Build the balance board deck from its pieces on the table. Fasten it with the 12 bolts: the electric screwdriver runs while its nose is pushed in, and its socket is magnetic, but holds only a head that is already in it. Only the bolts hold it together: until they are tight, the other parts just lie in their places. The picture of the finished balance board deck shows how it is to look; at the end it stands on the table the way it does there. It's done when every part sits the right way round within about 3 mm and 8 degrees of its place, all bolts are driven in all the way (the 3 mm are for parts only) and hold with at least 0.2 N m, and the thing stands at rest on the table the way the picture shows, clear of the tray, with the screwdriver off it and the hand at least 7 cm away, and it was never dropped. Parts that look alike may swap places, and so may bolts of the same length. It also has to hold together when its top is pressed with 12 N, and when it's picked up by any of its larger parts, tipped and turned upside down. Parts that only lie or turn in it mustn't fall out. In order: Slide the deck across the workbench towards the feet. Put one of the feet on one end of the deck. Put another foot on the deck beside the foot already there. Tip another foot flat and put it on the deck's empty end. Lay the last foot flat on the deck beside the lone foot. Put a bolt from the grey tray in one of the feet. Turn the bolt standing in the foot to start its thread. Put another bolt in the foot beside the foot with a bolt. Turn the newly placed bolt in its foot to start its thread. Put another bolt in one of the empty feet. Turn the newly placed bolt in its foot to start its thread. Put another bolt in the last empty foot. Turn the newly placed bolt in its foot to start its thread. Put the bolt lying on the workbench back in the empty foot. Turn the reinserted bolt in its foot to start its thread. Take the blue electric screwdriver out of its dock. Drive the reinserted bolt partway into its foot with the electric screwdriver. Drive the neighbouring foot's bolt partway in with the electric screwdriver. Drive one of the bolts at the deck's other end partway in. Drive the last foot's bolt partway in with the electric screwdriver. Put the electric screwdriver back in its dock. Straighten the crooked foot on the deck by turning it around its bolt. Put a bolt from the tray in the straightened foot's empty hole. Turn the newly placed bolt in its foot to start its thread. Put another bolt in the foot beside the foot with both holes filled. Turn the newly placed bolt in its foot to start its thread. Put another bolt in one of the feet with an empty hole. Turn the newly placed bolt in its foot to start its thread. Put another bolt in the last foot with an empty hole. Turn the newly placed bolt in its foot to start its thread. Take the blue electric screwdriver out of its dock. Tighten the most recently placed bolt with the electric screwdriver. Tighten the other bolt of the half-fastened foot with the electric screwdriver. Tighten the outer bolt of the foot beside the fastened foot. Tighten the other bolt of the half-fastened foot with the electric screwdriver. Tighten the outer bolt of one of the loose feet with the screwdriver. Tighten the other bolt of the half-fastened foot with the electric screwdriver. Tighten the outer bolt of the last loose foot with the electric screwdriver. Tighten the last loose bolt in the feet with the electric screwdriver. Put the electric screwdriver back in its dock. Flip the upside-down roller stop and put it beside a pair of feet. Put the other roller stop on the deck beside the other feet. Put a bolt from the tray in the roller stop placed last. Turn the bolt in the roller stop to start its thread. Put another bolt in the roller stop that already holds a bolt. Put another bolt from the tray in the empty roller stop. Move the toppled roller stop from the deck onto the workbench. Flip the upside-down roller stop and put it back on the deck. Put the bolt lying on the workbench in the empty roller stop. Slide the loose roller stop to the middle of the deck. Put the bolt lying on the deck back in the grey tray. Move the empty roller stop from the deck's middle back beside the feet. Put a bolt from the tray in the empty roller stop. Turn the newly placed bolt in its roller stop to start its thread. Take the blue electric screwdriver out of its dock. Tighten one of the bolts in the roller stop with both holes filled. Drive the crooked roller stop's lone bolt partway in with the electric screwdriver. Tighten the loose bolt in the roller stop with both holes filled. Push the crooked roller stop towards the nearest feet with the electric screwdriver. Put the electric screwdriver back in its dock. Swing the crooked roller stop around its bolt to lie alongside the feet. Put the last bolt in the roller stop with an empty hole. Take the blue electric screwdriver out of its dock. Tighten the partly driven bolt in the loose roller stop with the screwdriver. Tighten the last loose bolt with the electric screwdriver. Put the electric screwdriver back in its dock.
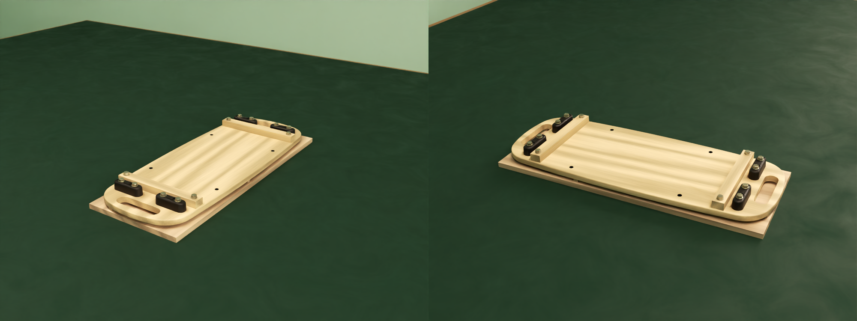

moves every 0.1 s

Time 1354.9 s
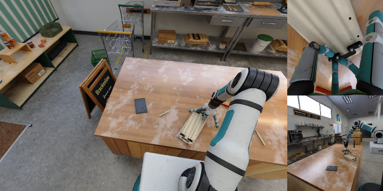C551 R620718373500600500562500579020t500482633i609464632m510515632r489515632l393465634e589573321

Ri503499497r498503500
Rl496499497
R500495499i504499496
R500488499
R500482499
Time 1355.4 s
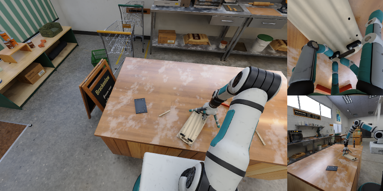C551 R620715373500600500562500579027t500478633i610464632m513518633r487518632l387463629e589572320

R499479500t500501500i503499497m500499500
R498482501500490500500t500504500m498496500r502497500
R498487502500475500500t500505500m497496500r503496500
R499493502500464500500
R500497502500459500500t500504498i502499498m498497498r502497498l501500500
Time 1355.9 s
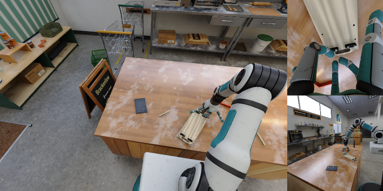C551 R619708374500600500526500597018t500483633i610464632m510514633r490514632l387464629e587567318

R499499501500457500500t500500499i504499496m500499500r500499500l500500499
R499499501500456500500t500500501r500499500l499500499
R499499501500456500500t500499501m500500501r500500501
R498499501500456500500
R498499500500456500500
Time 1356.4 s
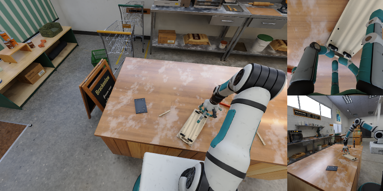C551 R619708375500600500454500589017t500483633i611464631m510513633r490514633l386464628e587567318

R499499500500456500500
R499499500500456500500
R499499501500456500500
R499498502500462500500
R498497502500470500500
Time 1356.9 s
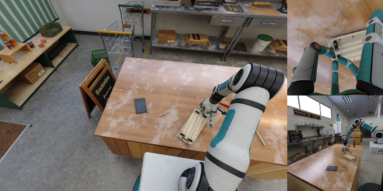C551 R618708376500600500403500524017t500483633i611464631m510513633r490514633l387464629e586567319

R498497502500479500500
R499498501500487500500
R499498500500494500500
hold
R500499500
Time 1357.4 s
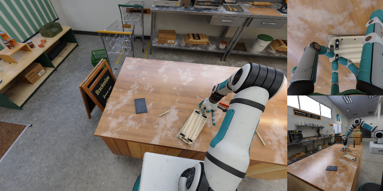C551 R618707377500600500400500507017t500483633i611464631m510513633r490514633l387464629e586567319

hold
hold
hold
hold
hold
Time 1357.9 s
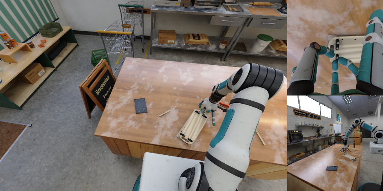C551 R618707377500600500400500507017t500483633i611464631m510513633r490514633l387464629e586567319

hold
hold
hold
hold
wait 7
R501501496501509501500t500501500
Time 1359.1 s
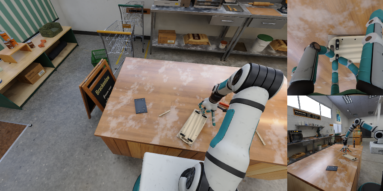C551 R618707377500600500400500509017t500483633i611464631m510513633r490514633l387464629e586567319

R505504491503527503500
R509507487503542505500
R510509485502547507500
R508510488501540506500
R504509492501524504500
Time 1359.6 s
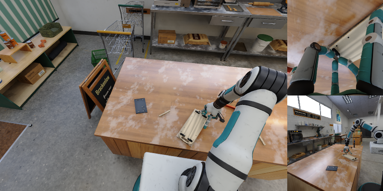C551 R622712371492600506430490571017t500484633i611464631m510513633r490514633l387464629e591568316

R501508496501511501500
R500504498
R499500499500500500500
hold
R500499499
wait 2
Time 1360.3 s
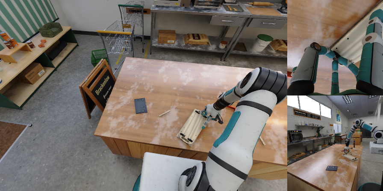C551 R622714371492599507434489574017t500484633i611464631m510513633r490514633l387464629e593569316

R500501499
R499503499
R499503499
R500502500
hold
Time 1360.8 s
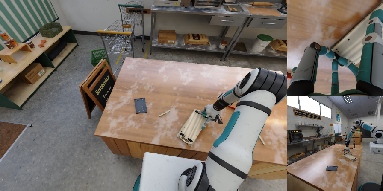C551 R622716371492599507434489574017t500484633i611464631m510513633r490514633l387464629e593570317

R500500499499500500500
Rt500501500i502499498m499499500
Rt500504500m497497500r503497500
Rt500505500m497496500r503496500
Rt500505500m497496500r503496500
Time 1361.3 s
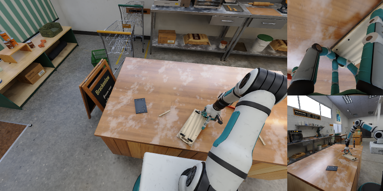C551 R622716371492599506434490574009t500488633i611464631m508511633r492511633l387464629e593571317

Rt500505500m497495500r503496500
Rt500501500m497495500r503496500
Rt500499500m496495500r503496500
Rt500502499m499499498r501499498l501500501
Rt500503498i499500500l504501503
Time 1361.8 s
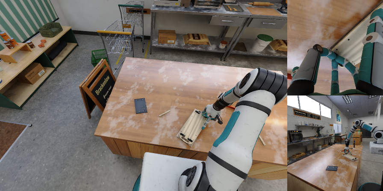C551 R622716371492599506434490574002t500491633i611464631m506506633r494508633l387464629e593571317

Rt500504499i498500501m499500498r501499498l505501504
Ri498500501l505501504
Rl504501503
Ri502500498
Rl502501502
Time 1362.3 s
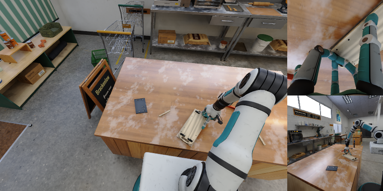C551 R622716371492599506434490574000t500493632i605466636m505506632r494507632l394465634e593571317

hold
Rm499500500
hold
hold
R500499501
R499499501500512501500
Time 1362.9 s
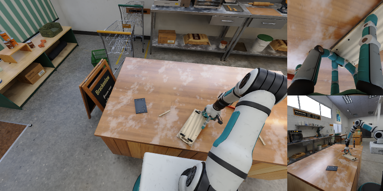C551 R622716371492599506434490574000t500493632i604466637m504505632r494507632l394466635e593571317

R499499501498532502500
R499499499496546503500r501499499
R500499499496551504500
R500499499496552504500
R499500499496552503500
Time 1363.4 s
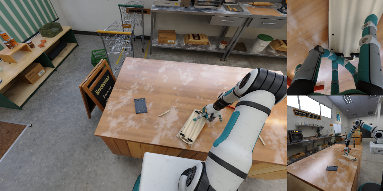C551 R622715371492599507508494600000t500493632i604466637m504505632r494507632l394466635e593571317

R499500499496552503500
R499500499496552504500
R500499499496552504500
R500499499496552503500
R499499499496552503500
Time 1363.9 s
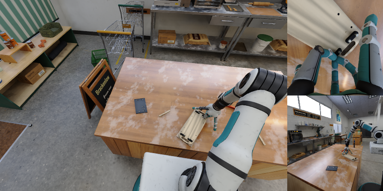C551 R621716371492599507587504549000t500493632i604466637m504505632r494507632l394466635e593571317

R499499500496552504500
R500500499496552504500
R500500499496551503500
R500499499496551503500
R500499500496552503500
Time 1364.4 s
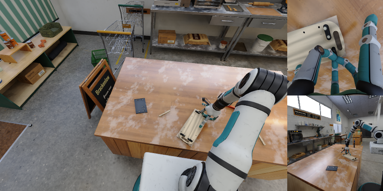C551 R621716371492599507593510465000t500494632i604466637m504505632r494507632l394466635e593571317

R500499500496552504500
R500499499496552504500
R501499499496552503500
R501499499496552503500
R500499499496551503500
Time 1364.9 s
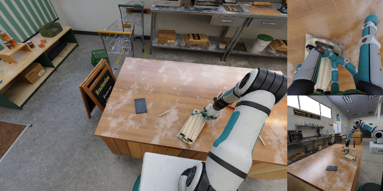C551 R622716371492599507522509403000t500494632i604466637m504505632r494507632l394466635e593571317

R500499499496551503500
R499499499497540503500t500499500i505498496m500501500r501500500
R499498499499520502500t500495500i506498495m503505501r498504500l497499498
R500498499500494499500t500489501i506498495m506509501r496507501l494498495
R500497499502469497500t500489501i506498494m506509501r495508501l494498494
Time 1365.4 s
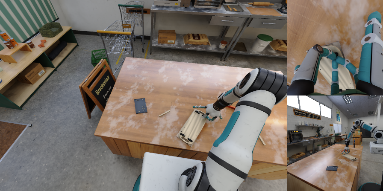C551 R622715371492599507463504407007t500489632i609465633m507509632r493510632l391465633e593570317

R499495500504454497500
R499493500504449497500l497499497
R500493499504448497500i504499496r499501500l498499498
R500492499504448497500i504499496
R500492500505448497500t500501499m499499499r501499499l497499497
